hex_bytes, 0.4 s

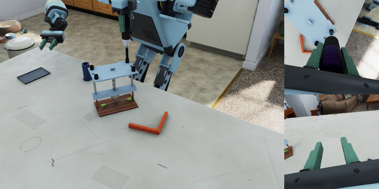R -488 584 1229, -10 15 -98, -99 0 10, 40. L -72 410 1044, -2 100 1, 50 0 86, 37. Base. Camera 762, -1 58 81, 100 1 0

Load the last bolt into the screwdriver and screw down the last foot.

800800800800800800A3C7FC802808800800800FE5800800800
